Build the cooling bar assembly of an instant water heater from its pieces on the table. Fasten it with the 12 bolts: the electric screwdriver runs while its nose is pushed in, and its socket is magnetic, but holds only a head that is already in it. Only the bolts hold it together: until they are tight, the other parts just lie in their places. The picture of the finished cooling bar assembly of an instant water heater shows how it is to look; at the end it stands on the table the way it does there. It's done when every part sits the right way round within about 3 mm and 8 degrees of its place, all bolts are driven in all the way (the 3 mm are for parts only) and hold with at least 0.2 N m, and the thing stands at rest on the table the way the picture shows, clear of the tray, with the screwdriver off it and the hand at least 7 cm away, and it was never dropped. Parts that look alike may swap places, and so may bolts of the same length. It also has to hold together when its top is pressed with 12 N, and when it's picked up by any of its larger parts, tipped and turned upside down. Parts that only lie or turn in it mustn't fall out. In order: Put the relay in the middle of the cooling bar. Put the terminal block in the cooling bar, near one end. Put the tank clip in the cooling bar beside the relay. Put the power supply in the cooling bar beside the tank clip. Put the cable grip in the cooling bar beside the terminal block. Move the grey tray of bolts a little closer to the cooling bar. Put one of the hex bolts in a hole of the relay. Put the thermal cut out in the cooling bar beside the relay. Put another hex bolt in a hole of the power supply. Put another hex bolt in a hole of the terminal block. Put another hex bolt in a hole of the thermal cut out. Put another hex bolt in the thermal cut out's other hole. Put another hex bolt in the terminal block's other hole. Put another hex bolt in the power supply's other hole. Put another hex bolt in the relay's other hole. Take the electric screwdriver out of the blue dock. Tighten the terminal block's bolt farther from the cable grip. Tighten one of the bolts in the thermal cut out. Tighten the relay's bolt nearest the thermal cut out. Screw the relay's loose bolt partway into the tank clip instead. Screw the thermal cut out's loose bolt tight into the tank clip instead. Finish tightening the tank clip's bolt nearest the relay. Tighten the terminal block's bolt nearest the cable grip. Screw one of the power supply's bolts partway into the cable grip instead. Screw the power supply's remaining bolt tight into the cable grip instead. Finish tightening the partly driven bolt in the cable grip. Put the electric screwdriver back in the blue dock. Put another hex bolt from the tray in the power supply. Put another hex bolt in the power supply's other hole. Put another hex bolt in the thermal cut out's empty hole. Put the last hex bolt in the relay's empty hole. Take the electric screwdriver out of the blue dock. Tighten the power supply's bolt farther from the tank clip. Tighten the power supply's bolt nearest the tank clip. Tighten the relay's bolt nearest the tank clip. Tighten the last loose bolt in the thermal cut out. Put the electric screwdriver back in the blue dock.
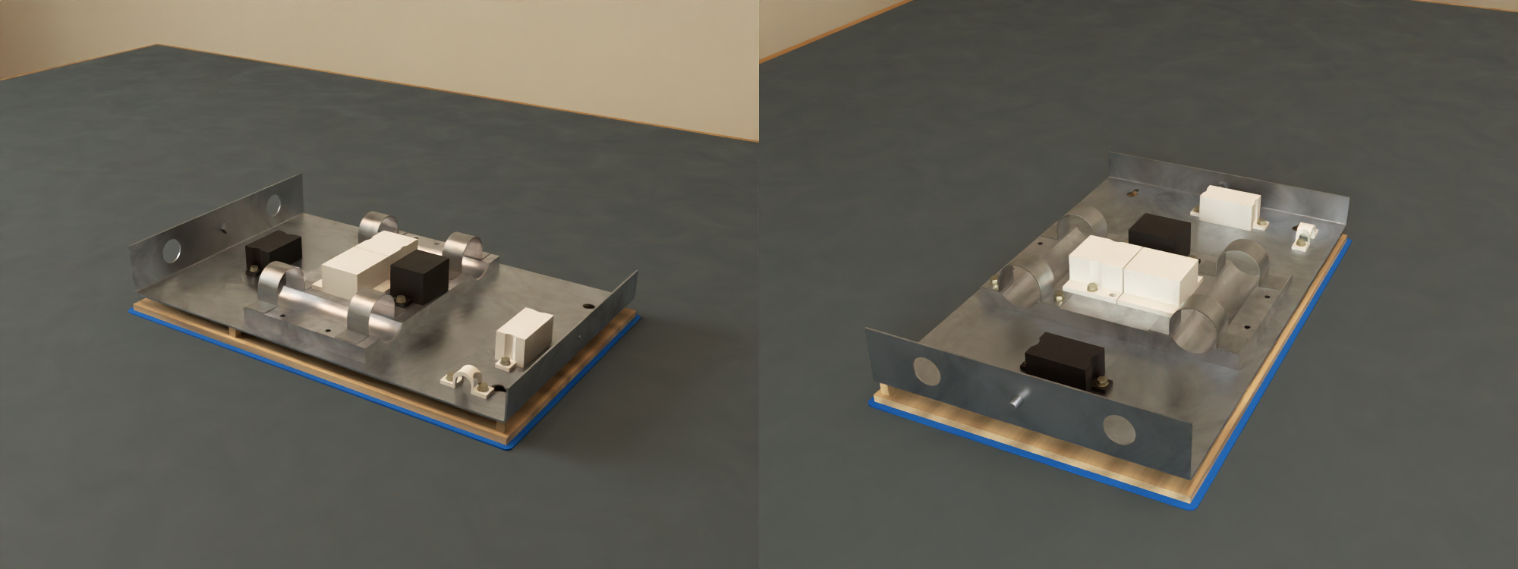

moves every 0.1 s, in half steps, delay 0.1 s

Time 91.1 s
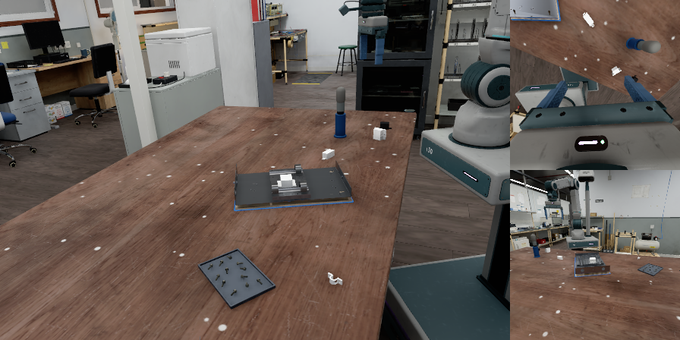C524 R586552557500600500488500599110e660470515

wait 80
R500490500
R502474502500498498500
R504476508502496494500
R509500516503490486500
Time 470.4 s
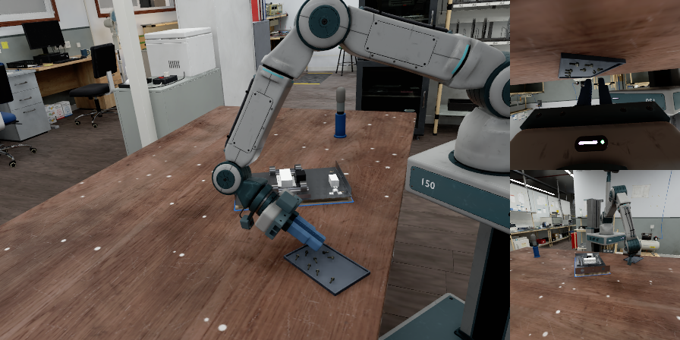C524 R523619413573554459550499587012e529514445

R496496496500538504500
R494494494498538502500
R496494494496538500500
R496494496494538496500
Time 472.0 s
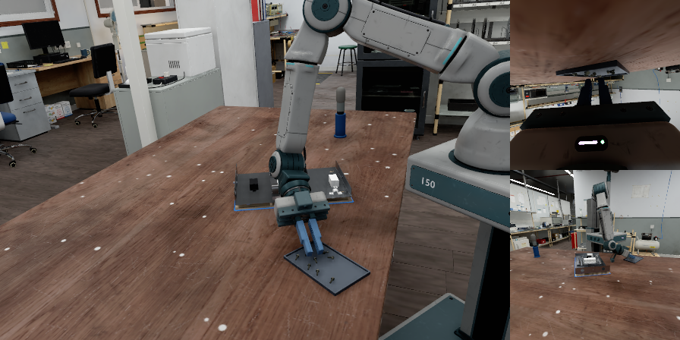C524 R520621410515547413599500517012e537511472

hold
hold
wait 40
R500504500500502500500
R500508500
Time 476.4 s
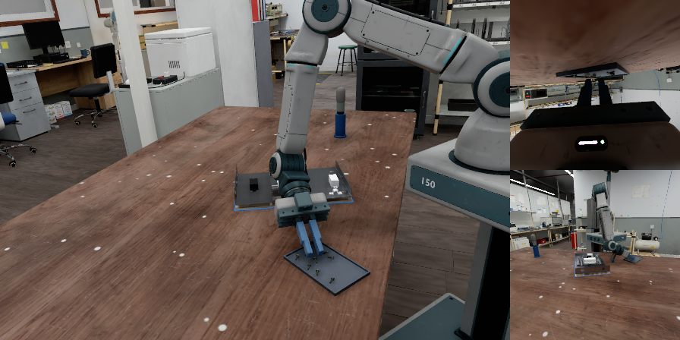C524 R520622410515547413599500517012e537511472

R502510500500502500500
R500510500
hold
R500504500
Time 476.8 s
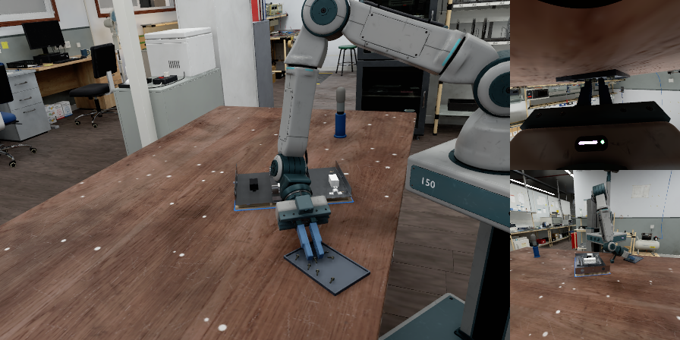C524 R520624410514547413599500516012e537512473

hold
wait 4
R500502500500500500497
hold
R498502500502500500497
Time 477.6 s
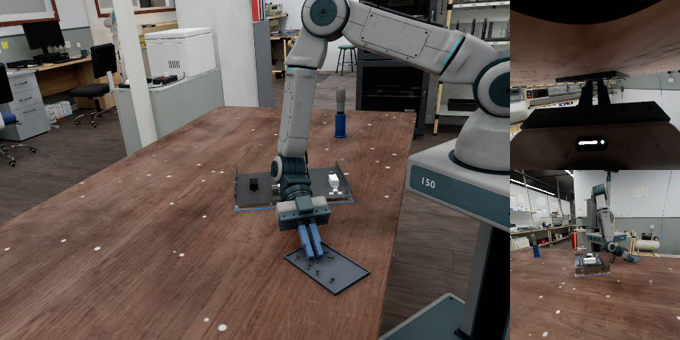C524 R520624410514546413599500516008e537513473

hold
hold
R500494502
R500480502
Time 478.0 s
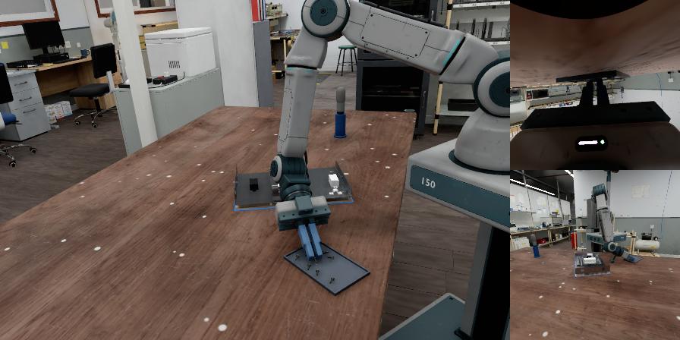C524 R520624410514547413599500516006e537513473

R500474500
R500478498
R500488498
hold
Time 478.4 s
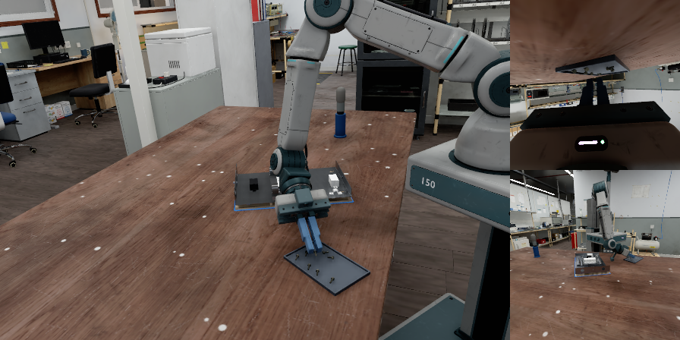C524 R520619410514547413599500516006e538509472

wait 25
R500498502
R500486508504502502500
R501474518510502502500
R502474536520502503500
